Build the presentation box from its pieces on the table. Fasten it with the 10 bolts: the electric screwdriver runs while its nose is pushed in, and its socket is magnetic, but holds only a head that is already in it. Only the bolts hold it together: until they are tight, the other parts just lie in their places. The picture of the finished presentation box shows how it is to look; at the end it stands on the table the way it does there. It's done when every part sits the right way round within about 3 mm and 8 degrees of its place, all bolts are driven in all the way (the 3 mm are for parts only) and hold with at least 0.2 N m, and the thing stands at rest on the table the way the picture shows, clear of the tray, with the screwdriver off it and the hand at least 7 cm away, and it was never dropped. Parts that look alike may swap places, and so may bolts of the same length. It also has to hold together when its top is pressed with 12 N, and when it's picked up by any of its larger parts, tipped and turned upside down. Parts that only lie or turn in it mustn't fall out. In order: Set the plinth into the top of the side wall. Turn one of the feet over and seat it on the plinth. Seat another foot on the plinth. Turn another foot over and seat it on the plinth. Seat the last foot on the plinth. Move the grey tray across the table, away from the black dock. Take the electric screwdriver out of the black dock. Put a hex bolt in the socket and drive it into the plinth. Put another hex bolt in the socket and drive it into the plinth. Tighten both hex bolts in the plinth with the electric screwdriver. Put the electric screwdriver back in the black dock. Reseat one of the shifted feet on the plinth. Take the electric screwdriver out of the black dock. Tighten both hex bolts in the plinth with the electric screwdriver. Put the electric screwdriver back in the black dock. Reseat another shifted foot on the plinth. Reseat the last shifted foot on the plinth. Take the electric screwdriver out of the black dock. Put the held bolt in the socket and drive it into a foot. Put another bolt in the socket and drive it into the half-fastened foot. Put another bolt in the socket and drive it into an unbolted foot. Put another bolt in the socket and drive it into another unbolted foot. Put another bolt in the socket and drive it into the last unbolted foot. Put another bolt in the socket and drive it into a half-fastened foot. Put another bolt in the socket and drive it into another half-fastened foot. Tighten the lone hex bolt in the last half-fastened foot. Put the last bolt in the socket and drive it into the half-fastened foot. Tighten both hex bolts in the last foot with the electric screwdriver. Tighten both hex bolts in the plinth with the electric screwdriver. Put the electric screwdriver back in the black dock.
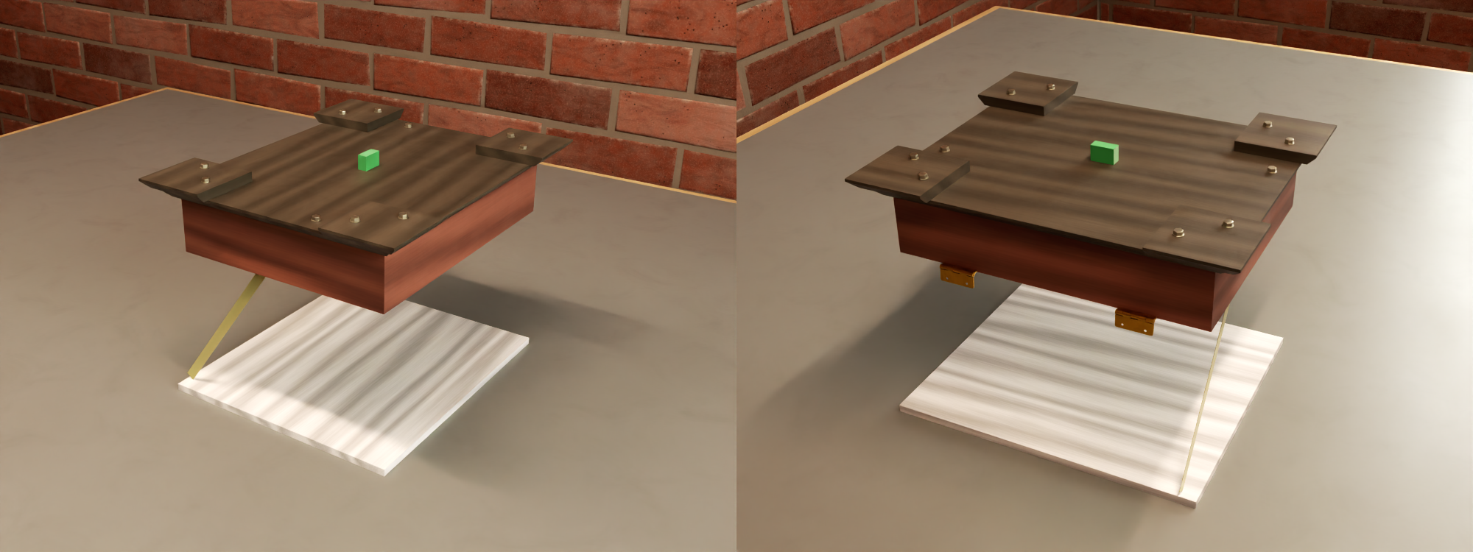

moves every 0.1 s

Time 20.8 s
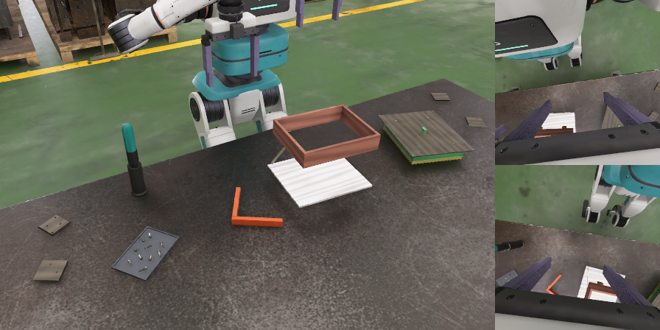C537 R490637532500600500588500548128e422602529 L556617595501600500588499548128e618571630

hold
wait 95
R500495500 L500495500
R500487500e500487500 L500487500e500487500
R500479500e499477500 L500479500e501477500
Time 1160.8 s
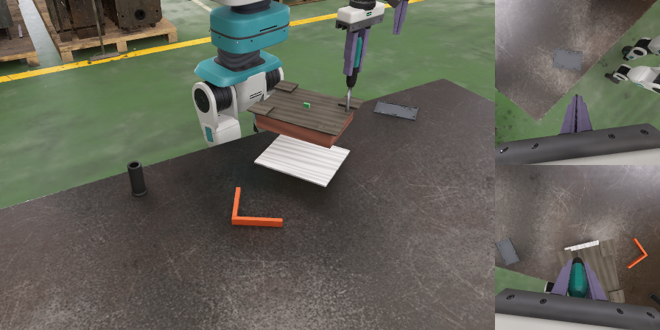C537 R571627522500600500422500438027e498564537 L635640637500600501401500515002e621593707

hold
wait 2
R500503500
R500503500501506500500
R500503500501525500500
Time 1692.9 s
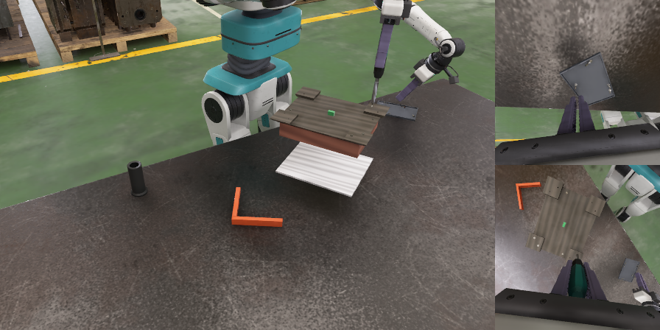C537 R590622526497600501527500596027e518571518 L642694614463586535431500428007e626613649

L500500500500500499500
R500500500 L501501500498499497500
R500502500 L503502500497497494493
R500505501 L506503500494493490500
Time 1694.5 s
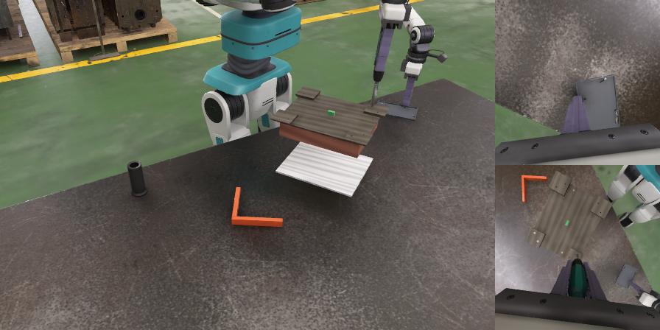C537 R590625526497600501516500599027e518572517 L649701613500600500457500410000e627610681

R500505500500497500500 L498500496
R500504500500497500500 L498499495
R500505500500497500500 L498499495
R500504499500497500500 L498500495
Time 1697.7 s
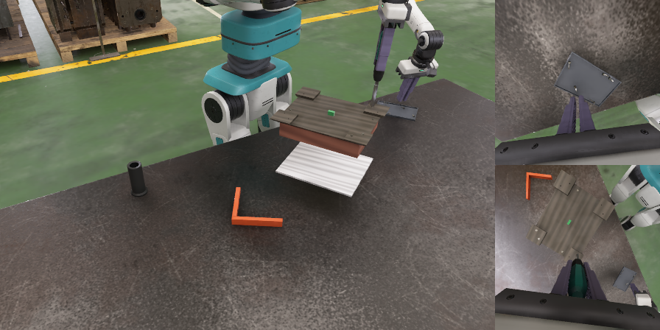C537 R590625526497600500510500599027e518572518 L644695613492595529404500474008e629609663

hold
hold
hold
hold
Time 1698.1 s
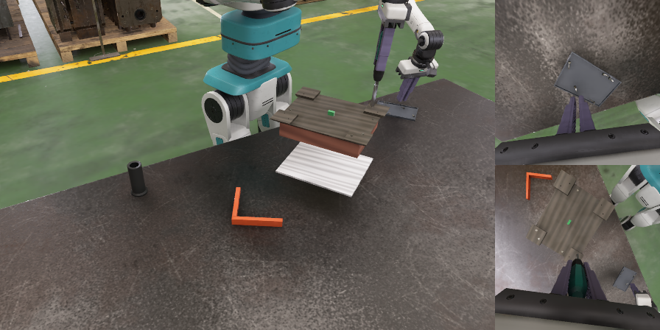C537 R590625526497600500510500599027e518572518 L644695613492595529404500474008e629609663

R500503500
R500507500
R500507500
R500506499
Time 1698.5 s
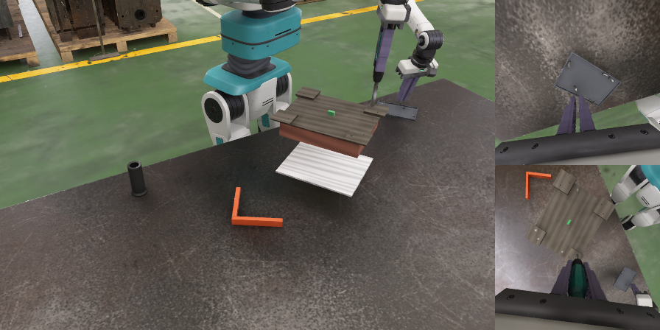C537 R590625526497600500510501599027e518572517 L644695614492595529404500474008e629609663

hold
hold
hold
hold
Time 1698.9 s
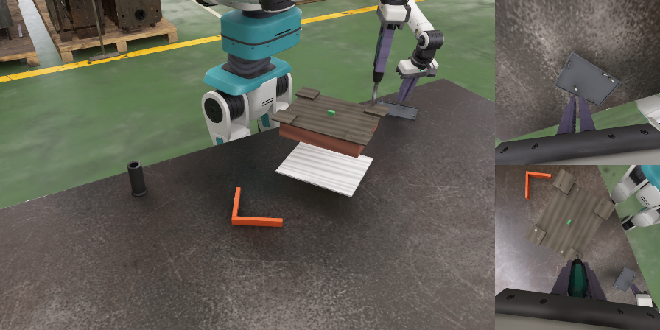C537 R590626526497600500510500599027e518573517 L644695614492595529404500474008e629609663

hold
hold
hold
hold
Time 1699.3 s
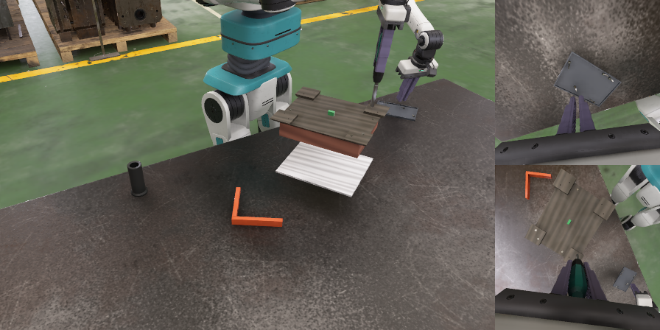C537 R590626526497600500510500599027e518573517 L644695614492595529404500474008e629609663

hold
R500505499
hold
R500506499
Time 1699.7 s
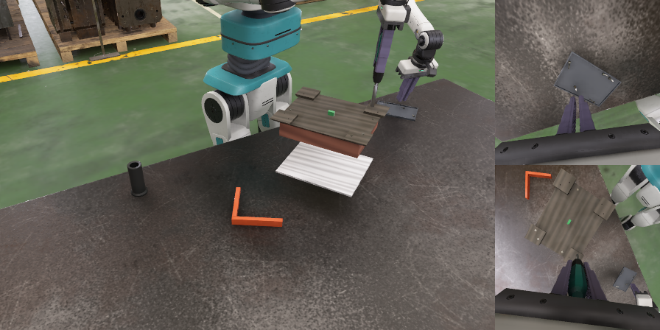C537 R590626526498600500510500599027e518573517 L644695614492595529404500474008e629609663

hold
hold
R500503499
R500502499
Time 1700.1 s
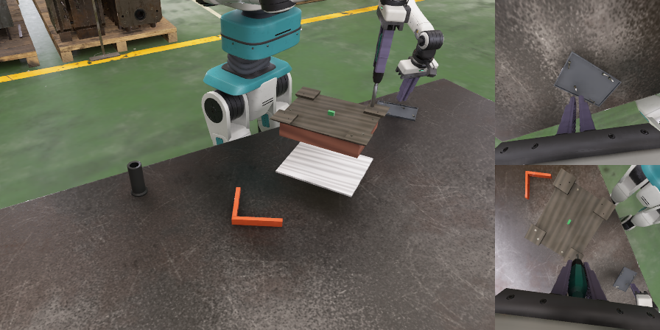C537 R590626526498600500510500599027e518573517 L644695614492595529404500474008e629609663

R500500499
R500498500
hold
hold
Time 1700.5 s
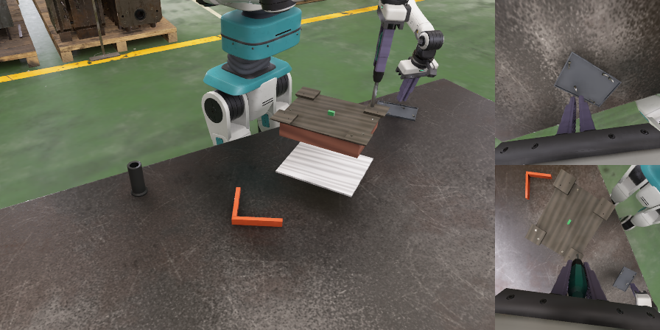C537 R590625526497600500510500599027e518572517 L644695613492595530404500474008e629609663

hold
hold
hold
R500499500500505500500
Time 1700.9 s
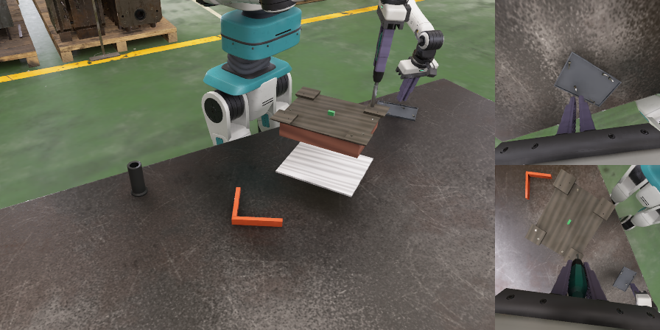C537 R590625526498600500511500599027e518572517 L644695613492595529404500474008e629609663

R499499500500524500500
R499499500500544500500e498496499
R500499501500551500500
R500499501500552501500 L500500500
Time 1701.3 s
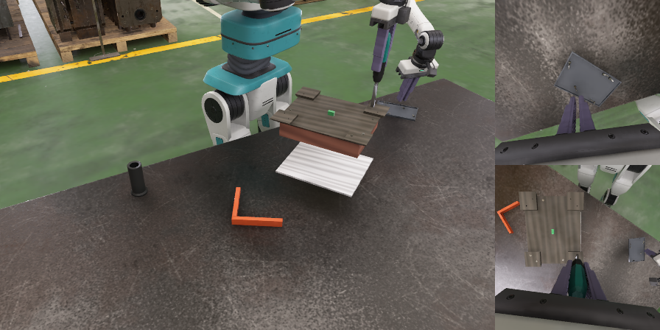C537 R590625526498600502569500573027e517572517 L644695613492595529404500474008e629609663

R500499501500553501500
R500499501500553500500
R500499500500552500500
R500499500500553500500
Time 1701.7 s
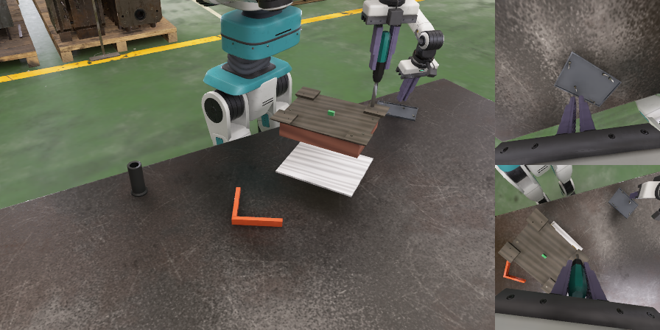C537 R590625526500600503600500500027e516571516 L644695613492595530404500474008e629609663

R501499500500553500500
R501499500500553500500
R501499500500553500500
R501499500500552500500e498493500
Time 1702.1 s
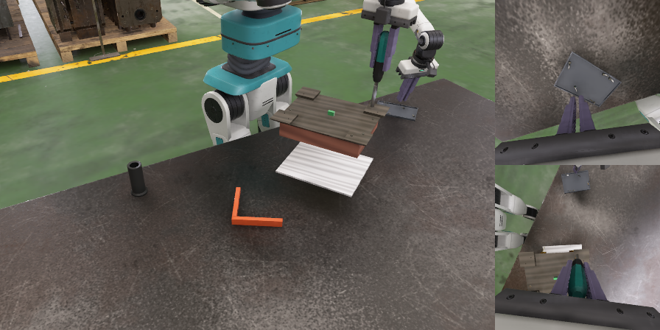C537 R590625526502600502569500428027e515570516 L644695613492595530404500474008e629609663

R501498500500552500500
R501498499500552500500
R501498499500553500500
R500498499500553500500
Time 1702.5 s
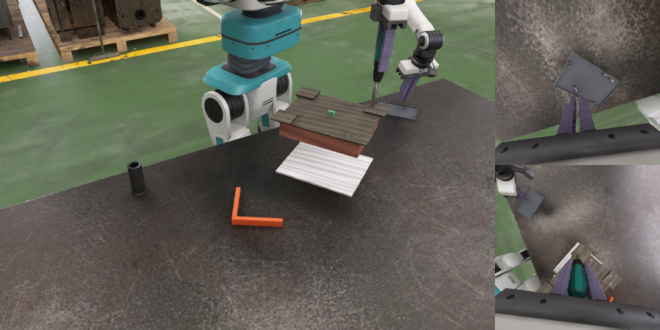C537 R590625525502600500496500400027e515568516 L644695613492595530404500474008e629609662

R500498499499553499500
R500498499499553499500
R500498499500552500500
R500499499500547500500
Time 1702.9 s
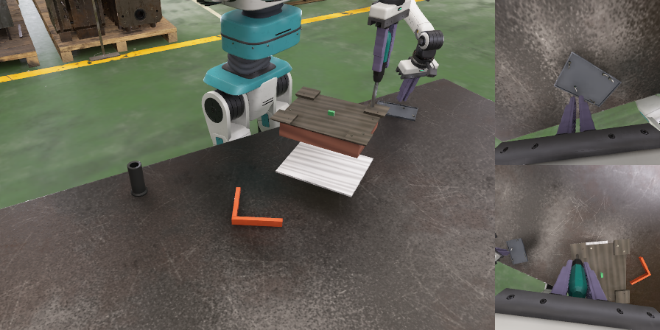C537 R590625525501600498426500433027e515566517 L644695613492595530404500474008e629609662

R500500500499528500500
R501501500499509500500
hold
R501502500500500499500
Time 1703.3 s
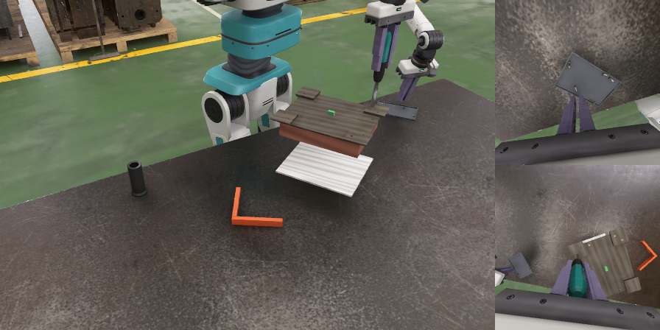C537 R590625525501600498416499446027e516566518 L644695613492595529404500474008e629609662

hold
hold
hold
hold
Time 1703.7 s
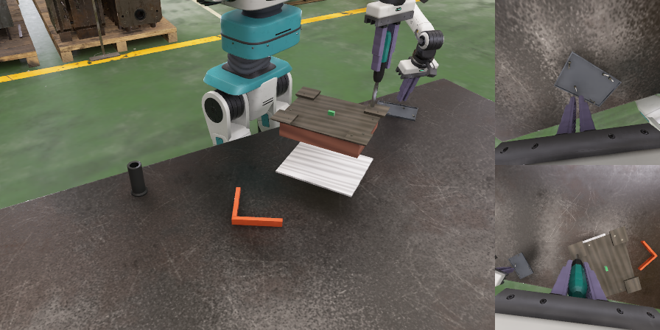C537 R590625525501600498416499446027e516566517 L644695613492595529404500474008e629609662

hold
hold
hold
hold
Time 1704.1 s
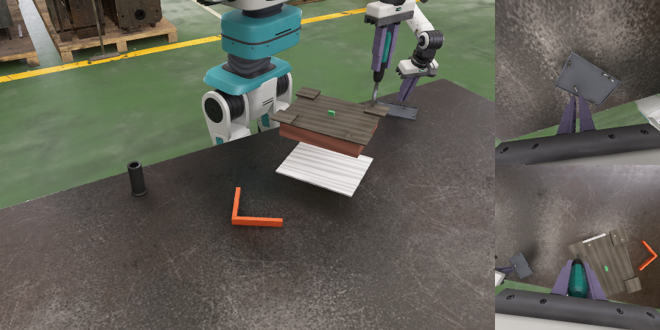C537 R590625525501600498416500446027e516566517 L644695613492595529404500474008e629609662

hold
hold
hold
hold
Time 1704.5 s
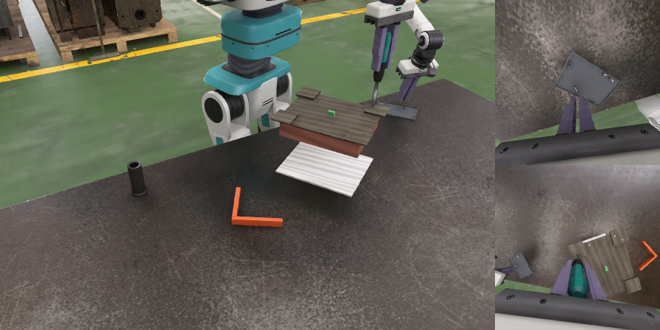C537 R590625525501600498416500446027e516566517 L644695613492595529404500474008e629609662

hold
hold
hold
R500502500
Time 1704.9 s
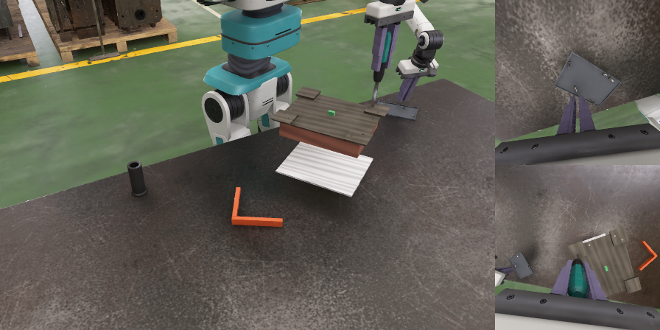C537 R590625525501600498416500446027e516566517 L644695613492595529404500474008e629609662

R500503500500501500500
R500503499500518500500
R499502499500539500500
R499502499500548500500
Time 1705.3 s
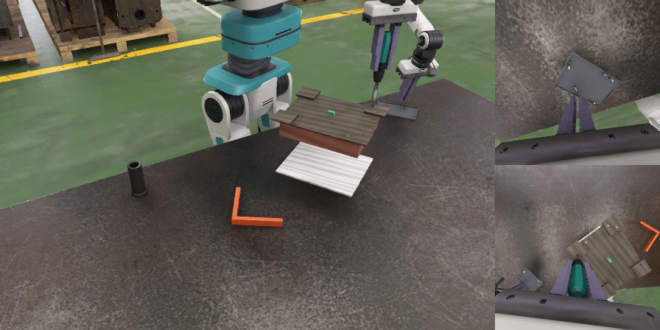C537 R590625525500600498402500482027e516565518 L644695614492595529404500474008e629609662

R499502499499548500500e500494502
R499502499499544500500
R500502499500539500500
R500503500500533500500
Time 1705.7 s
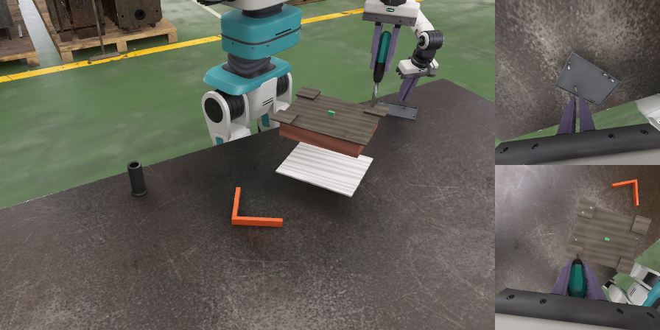C537 R590625525499600498410500543027e516563518 L644695613492595529404500474008e629609662

R499503500499528500500
R499502500499520500500
R499502500500512500500
R499500500500506500500
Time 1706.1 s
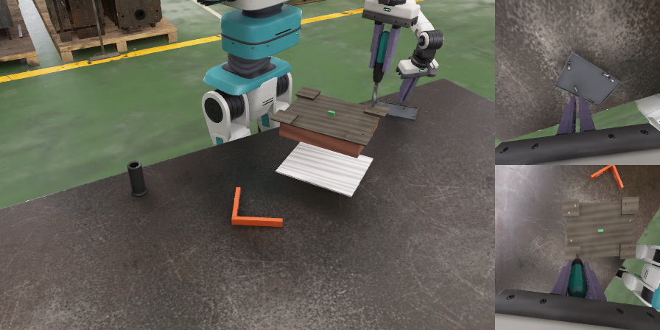C537 R590625526498600498424500565027e516563519 L644695613492595529404500474008e629609662

R499498500
hold
hold
hold
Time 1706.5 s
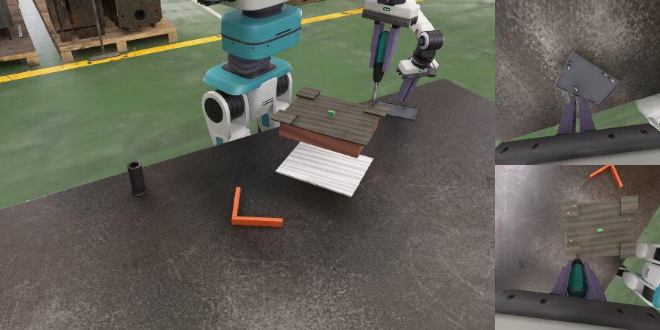C537 R589625526499600498425500566027e516562519 L644695613492595530404500474008e629609662

hold
R500500500
R500502499
hold
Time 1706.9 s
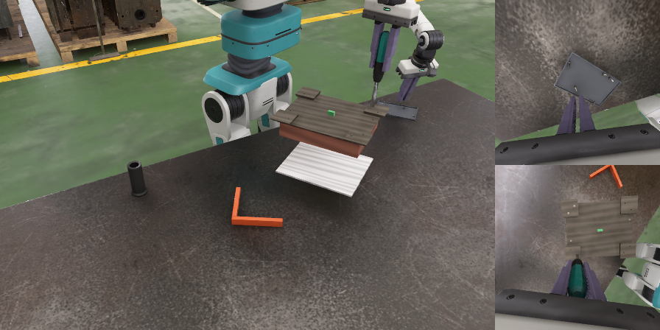C537 R589625526499600498425500566027e516563519 L644695613492595529404500474008e629609662

R500503499500502501500
R500504499500513501500
R499504500500526500500
R499503500499526500500
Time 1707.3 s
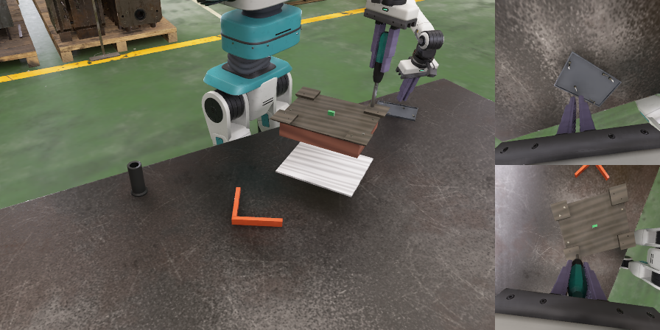C537 R589626526498600499443500582027e516562519 L644695614492595529404500474008e629609662

R499502500500519501500
R500501500500511501500
R500499500
R500499500
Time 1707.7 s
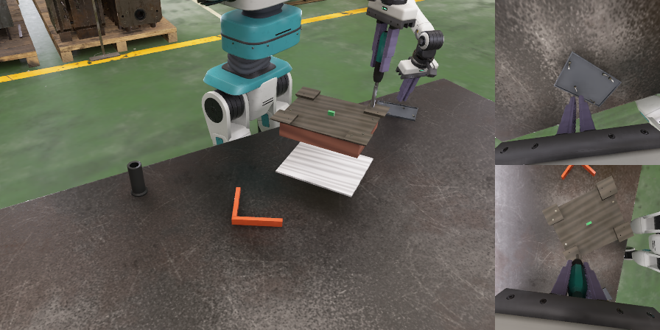C537 R590625526497600499455500589027e517562519 L644695613492595530404500474008e629609662

R500499500500501500500
hold
hold
hold
hold
